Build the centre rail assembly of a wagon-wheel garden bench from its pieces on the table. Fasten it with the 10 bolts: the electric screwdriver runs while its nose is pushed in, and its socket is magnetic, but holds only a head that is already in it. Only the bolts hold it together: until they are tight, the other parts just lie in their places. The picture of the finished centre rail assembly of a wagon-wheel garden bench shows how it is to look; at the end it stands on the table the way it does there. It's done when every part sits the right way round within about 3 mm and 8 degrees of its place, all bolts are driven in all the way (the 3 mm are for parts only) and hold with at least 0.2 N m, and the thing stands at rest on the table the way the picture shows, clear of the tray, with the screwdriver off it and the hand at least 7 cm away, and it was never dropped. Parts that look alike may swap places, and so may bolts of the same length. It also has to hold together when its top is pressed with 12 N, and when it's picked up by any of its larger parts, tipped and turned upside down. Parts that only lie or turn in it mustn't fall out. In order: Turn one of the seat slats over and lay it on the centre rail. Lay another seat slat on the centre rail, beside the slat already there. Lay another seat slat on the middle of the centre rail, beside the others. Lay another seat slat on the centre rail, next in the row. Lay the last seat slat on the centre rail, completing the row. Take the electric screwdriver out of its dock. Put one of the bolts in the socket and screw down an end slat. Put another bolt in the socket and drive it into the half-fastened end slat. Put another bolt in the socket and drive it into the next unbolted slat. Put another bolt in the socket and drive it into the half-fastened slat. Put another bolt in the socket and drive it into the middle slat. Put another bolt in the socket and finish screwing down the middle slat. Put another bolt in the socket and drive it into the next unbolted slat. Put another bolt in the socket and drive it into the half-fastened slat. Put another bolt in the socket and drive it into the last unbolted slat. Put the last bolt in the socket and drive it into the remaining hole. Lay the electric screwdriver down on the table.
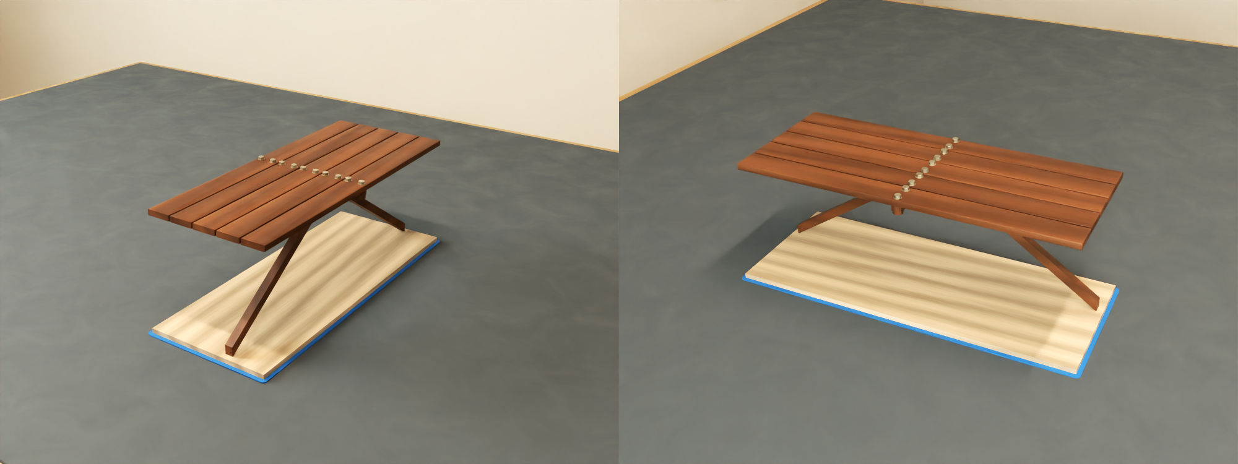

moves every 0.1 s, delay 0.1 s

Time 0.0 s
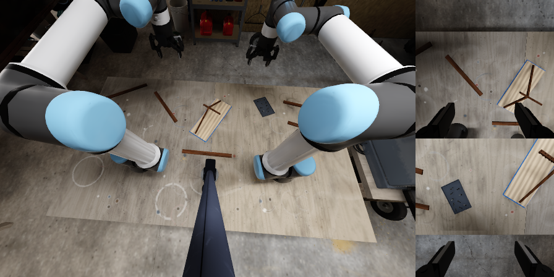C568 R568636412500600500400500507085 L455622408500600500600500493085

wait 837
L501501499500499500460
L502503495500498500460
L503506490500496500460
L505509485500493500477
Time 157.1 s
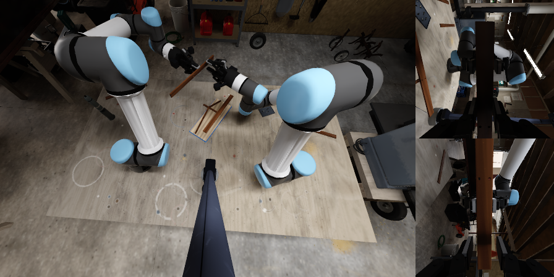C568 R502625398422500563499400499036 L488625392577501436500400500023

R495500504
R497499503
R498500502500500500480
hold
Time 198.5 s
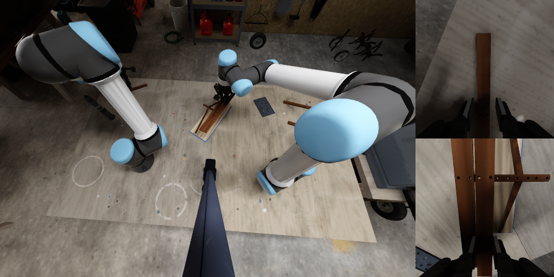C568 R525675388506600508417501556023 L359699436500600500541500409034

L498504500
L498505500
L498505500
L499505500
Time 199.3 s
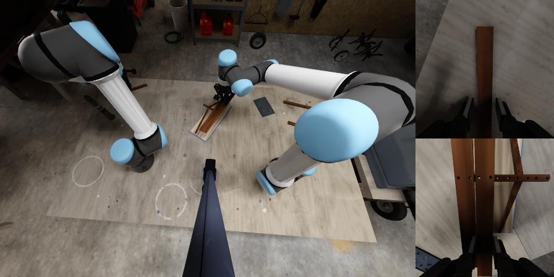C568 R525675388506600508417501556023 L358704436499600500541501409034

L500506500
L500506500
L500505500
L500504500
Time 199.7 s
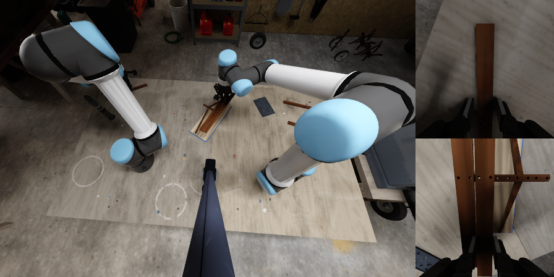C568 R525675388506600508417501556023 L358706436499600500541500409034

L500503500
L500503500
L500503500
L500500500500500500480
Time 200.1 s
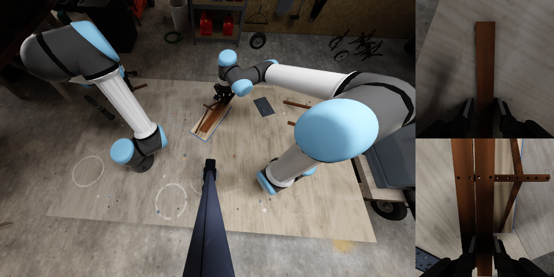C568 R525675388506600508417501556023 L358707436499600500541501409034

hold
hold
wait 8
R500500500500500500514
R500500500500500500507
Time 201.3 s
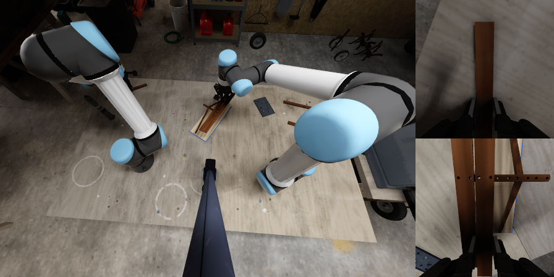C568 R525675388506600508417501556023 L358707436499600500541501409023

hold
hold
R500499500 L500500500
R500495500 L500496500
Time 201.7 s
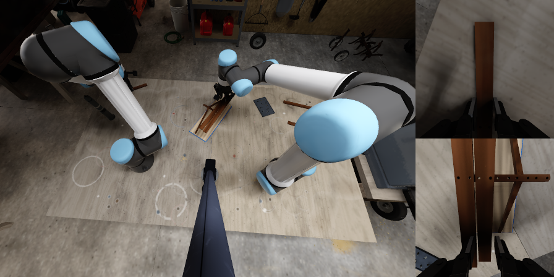C568 R525675388506600508417501556030 L358707436499600500541501409023

R500491500 L500491500
R501485500 L500483500
R501480499 L501477500
R500473500501500502500 L504469500499500499500
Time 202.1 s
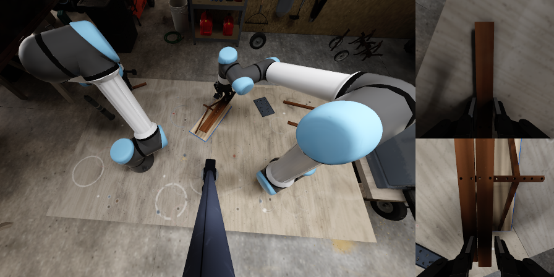C568 R525670388506599508417500556030 L358702436499600500541501409023

R498468500503500505506 L509465499497499498500
R496468499509500513500 L520466495494498496500
R494470499514500522500 L532469490490497493500
R493472500518500527500 L540470488487497490500
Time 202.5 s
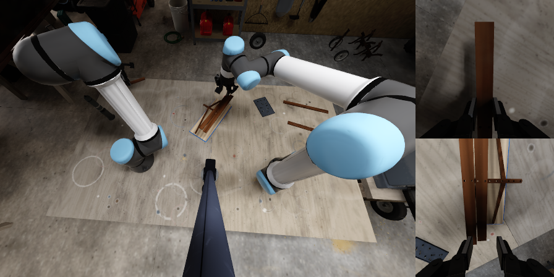C568 R524657387492598517419484556037 L364688434503600495543494410023

R492475500519499528500 L543473487485496488500
R493475500519499529500 L544475487485496488500
R494474500519500529500 L544478488485496488500
R493474500519500529500 L545478488485496488500
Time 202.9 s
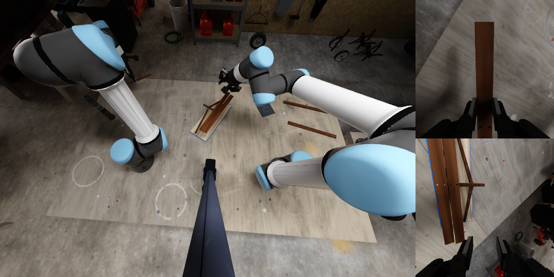C568 R522646388459582540432444546036 L380677429517596478545473415023

R493474500520499529500 L546478486485496488500
R494474500520499530500 L547477486485496488500
R494474499519499530500 L546476487485496488500
R491475501519498528500 L546475488485496487500
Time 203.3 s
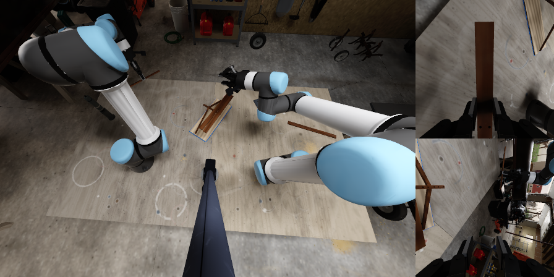C568 R519634388432544559463410525036 L400667423533586461544449426023

R488479504517498525500 L545475488485495487500
R482488510512498518500 L544476488485495488500
R478494516507499511500 L546475488484495488500
R479497516 L546475489485496488500
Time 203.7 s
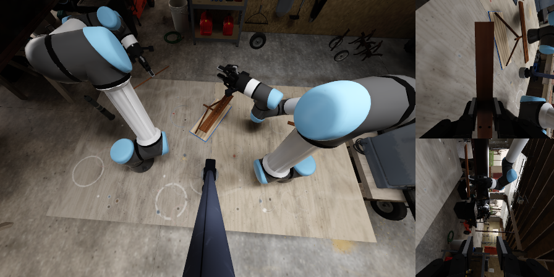C568 R513625390423504564496400502036 L422655417551567446537426444023

R483499513 L547474489485496487500
R487500510 L548473488485495487500
R491500507 L548474488485495488500
L546476489485495488500
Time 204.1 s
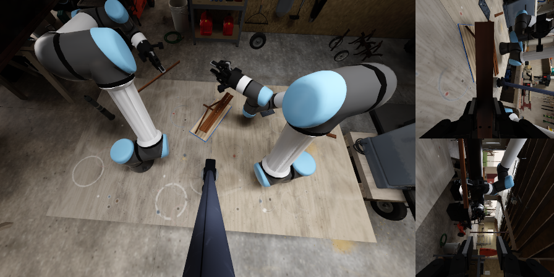C568 R506624395423501563498400500036 L443643411564545437526411463023

L545476489485496488500
R500501500 L545476489485496488500
L545476487485495488500
L544478485486495488500
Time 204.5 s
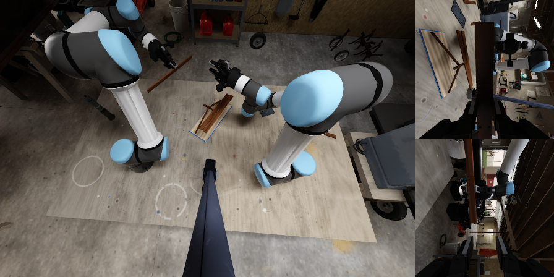C568 R506625396423501563499400500036 L463633406572520434513402484023

L541482484488496490500
L537488483491497493500
L532494482495498496500
L526497483
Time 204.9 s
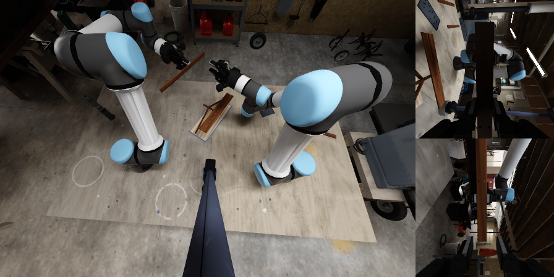C568 R506625396423501563499400500036 L480626398577501436501400499023

L519499486
L513500490
L509500493
hold
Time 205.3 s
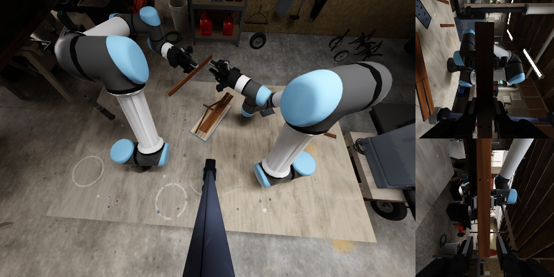C568 R506625396423501563499400500036 L487625393577500436500400500023

hold
hold
hold
hold
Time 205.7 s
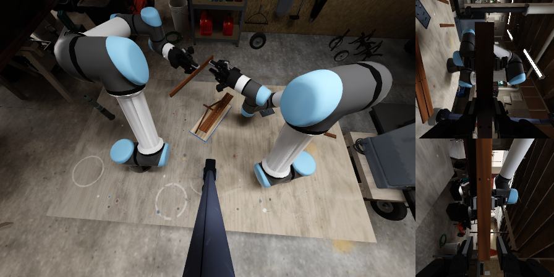C568 R506625396423501563499400500036 L488625392577500436500400500023

hold
hold
hold
hold
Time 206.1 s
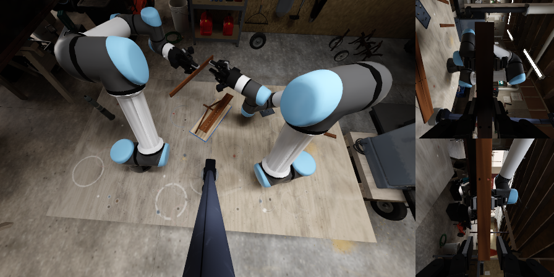C568 R506625396423501563499400500036 L488625392577500436500400500023

hold
hold
hold
hold
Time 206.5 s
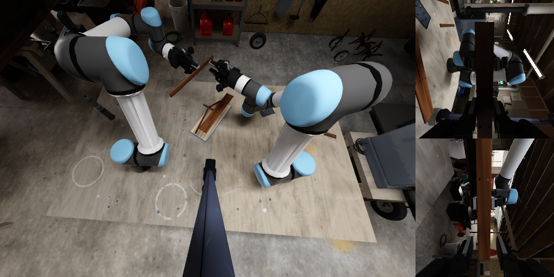C568 R506625396423501563499400500036 L488625392577500436500400500023

hold
hold
hold
hold
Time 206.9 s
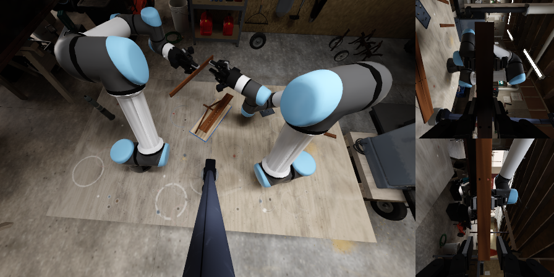C568 R506625396423501563499400500036 L488625392577500436500400500023

hold
hold
hold
hold
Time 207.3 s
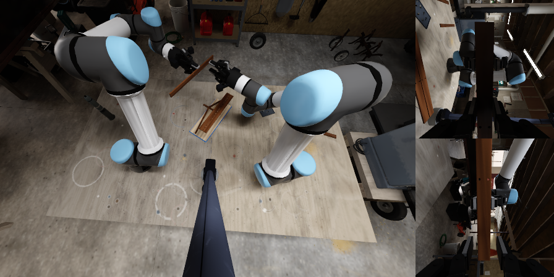C568 R506625396423501563499400500036 L488625392577500436500400500023

hold
hold
hold
hold
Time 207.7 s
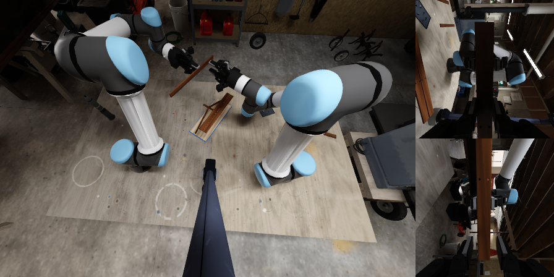C568 R506625396423501563499400500036 L488625392577500436500400500023

hold
hold
hold
hold
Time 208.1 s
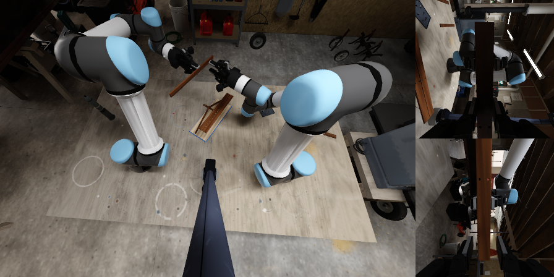C568 R506625396423501563499400500036 L488625392577500436500400500023

hold
hold
hold
hold
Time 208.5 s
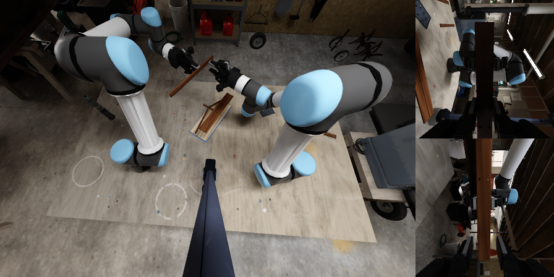C568 R506625396423501563499400500036 L488625392577500436500400500023

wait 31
R499500500
R497500501
R495501503500499501500
R494501504
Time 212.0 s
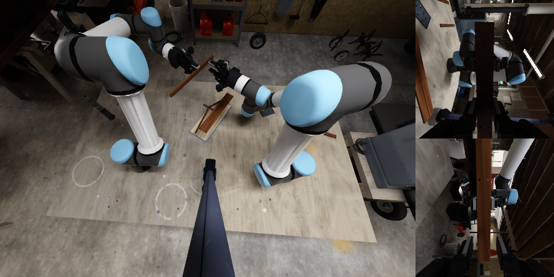C568 R505625396423501563499400500036 L488625392577500436500400500023

R494501504
R494500504
R494500505
R494500505
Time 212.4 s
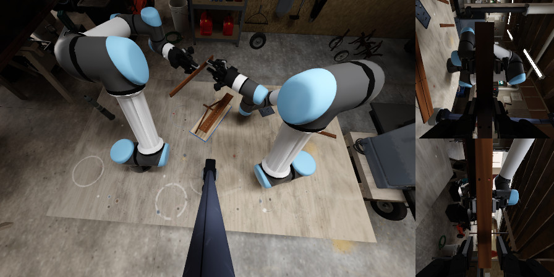C568 R502625398422500563500400500036 L488625392577500436500400500023

R495500504
R496500503
R497500502501500500480
hold
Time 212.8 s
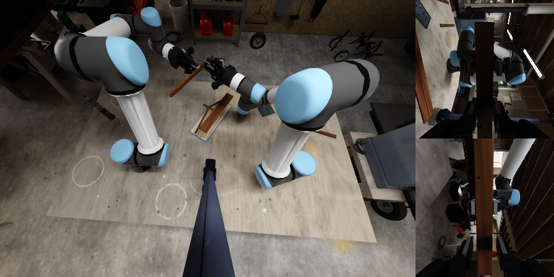C568 R500625400422501563500400500036 L488625392577500436500400500023

hold
hold
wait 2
R500500500500500500490
hold
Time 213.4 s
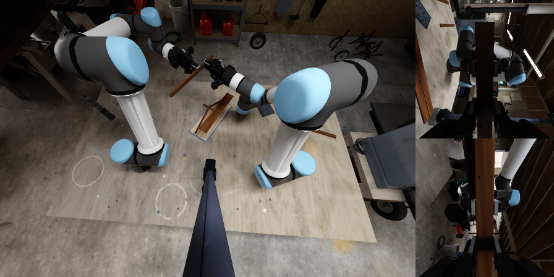C568 R500625400422500563500400499023 L488625392577500436500400500023

hold
hold
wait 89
L500500500500500500515
L500500500500500500511
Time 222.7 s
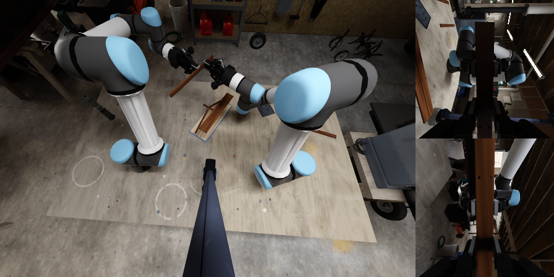C568 R500625400422500563500400499023 L488625392577500436500400500025

hold
R502500499 L498500501
R506500496 L495501504
R510501492499500499500 L490501507
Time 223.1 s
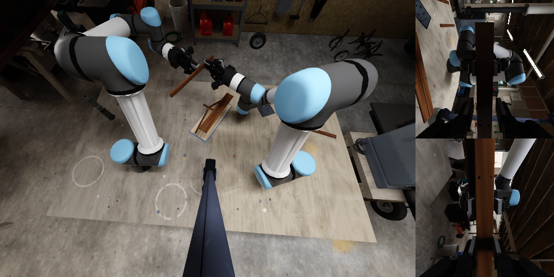C568 R501625399422500563500400499023 L487625393577500437500400500034

R514502488498500498500 L486500510
R513506491495500492500 L482499512
R509512496490500485500 L478499514
R507519499485501479500 L473496509
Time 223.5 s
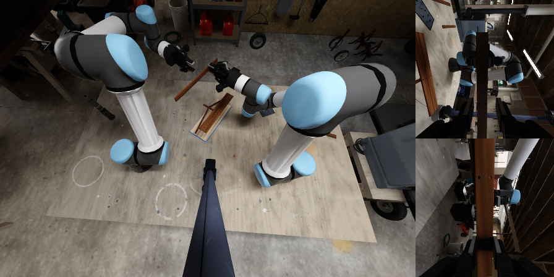C568 R506627396422509562492400504023 L480625397577500437500400500034

R507523499482501474500 L467491502
R507525499480501471500 L467488495
R507525498479501469500 L470487491
R508525498479502469500 L476489490
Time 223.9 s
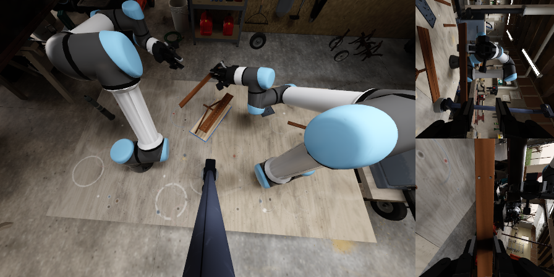C568 R508639396437557553453418532023 L465620397578500437500400500034

R508524497480501469500 L481492492
R508524498480501469500 L485495494
R508524499480501469500 L490496496
R508523498480500470500 L494498497
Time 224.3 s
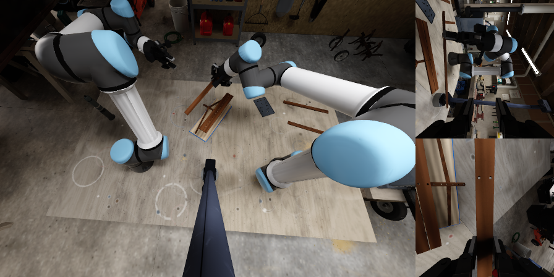C568 R512650396471591531425458552023 L459618394577500437500400500034

R508524497481500471500 L498499499
R506527499485501477500
R504531501491501485500
R502530501495500493500
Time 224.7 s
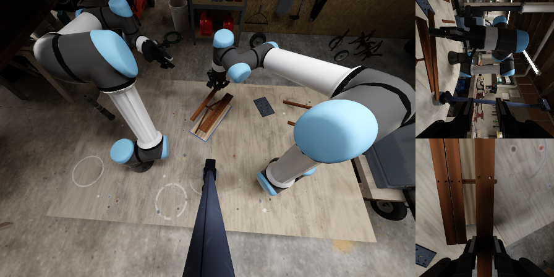C568 R514660395501599510418495557023 L458618394577500437500400500034

R501525500
R500519500500500500500
R500513500
R500507500
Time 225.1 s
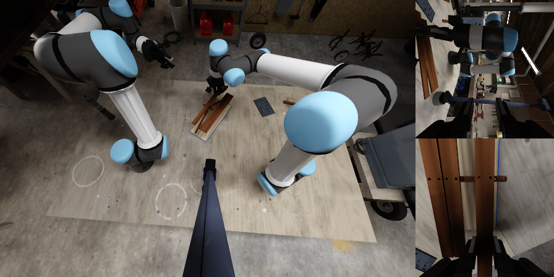C568 R515671395505600508418500557023 L458618394577500436500400500034

hold
hold
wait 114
R502501498
R504503497
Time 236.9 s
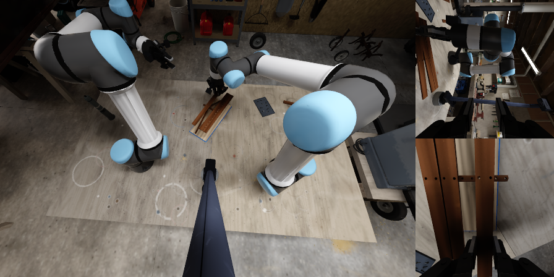C568 R515671395505600508418500557023 L458618394577500436500400500034

R505503496
R506503495500499499500
R507503495
R506503496
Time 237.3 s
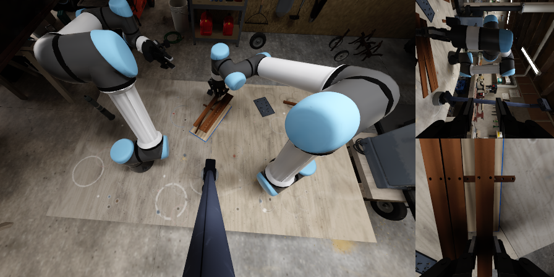C568 R517673393505600508417500556023 L458618394577500436500400500034

R505503496
R505503497
R504503498
R502503499
